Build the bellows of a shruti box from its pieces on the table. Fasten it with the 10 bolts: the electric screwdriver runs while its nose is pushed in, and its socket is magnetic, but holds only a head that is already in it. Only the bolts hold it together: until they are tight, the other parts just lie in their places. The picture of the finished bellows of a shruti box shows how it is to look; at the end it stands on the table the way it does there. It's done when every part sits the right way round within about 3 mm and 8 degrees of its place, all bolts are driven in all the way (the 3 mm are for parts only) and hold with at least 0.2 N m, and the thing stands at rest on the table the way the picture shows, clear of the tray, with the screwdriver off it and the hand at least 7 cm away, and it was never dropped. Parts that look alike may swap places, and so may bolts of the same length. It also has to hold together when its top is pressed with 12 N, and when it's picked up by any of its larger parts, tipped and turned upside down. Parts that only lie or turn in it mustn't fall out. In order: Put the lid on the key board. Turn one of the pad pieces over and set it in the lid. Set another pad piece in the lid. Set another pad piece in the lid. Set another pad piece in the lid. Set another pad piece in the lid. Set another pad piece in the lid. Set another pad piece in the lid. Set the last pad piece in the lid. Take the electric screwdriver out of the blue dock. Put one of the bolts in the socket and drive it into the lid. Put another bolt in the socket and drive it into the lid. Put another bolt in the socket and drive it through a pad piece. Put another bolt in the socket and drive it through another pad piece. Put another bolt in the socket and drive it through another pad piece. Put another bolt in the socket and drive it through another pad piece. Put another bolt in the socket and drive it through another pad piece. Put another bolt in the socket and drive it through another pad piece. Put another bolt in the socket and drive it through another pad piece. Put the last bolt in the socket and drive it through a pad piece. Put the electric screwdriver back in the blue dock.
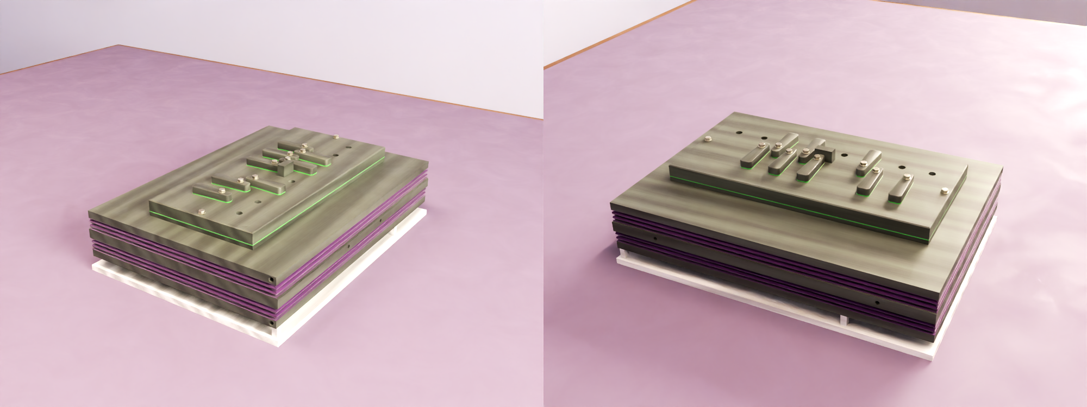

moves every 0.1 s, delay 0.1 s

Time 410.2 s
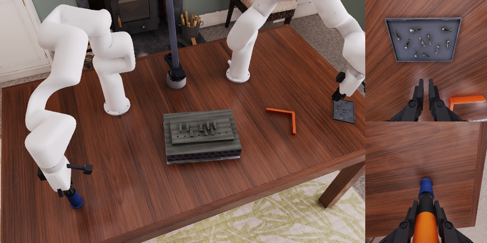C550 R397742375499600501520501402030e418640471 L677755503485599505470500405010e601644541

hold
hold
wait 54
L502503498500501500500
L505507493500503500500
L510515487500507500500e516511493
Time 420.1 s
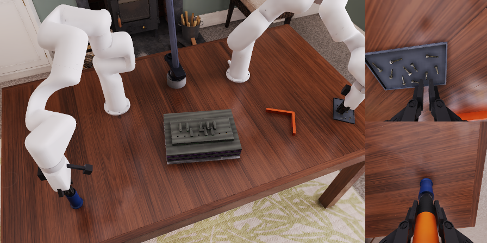C550 R397742375499600501520501402030e418640471 L684767494486599506458500409010e612653535

L500506500
L500506500
L500505500
L500505500
L500504500
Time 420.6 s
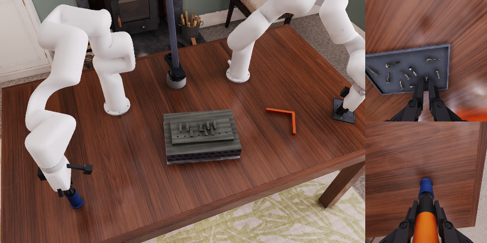C550 R397742375499600501520501402030e418640471 L684770494485599506458500409010e613654534

L500504500
L500504500
R500500500 L500500500
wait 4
L500500500500500500490
hold
hold
hold
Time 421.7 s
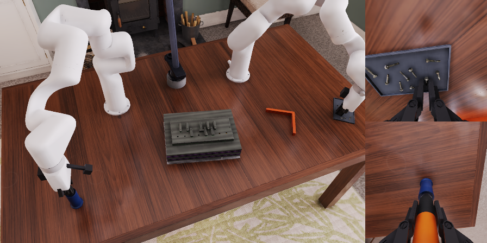C550 R397742375499600501520501402030e418640471 L684770494486599506458500409010e613654534

hold
hold
hold
hold
hold
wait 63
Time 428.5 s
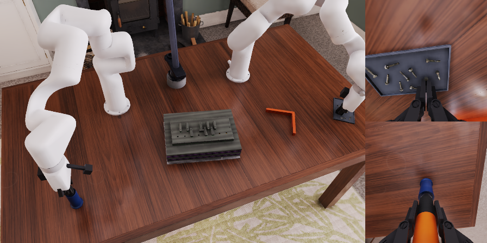C550 R397742375499600500520501402030e418640471 L684770494486599506458500409002e613654534

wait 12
R500498500 L500498500
R500496499 L500495499
R501488499 L497488497499502501500
R501478499 L491483495499505502500
R500465499 L480480491498510505500
R499456499 L467481486497516508500
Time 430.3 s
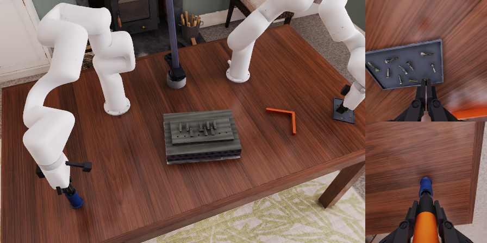C550 R397736375500600500520500402030e418639473 L682765493484599506454498411002e612652535

R501452499 L456483482496520511500
R504452502501499500500 L450484480494523512500
R513461506501497500500 L448486481493523513500
R525469510500495500500 L447487481492524513500
R538482515500493500500 L450487481491523513500
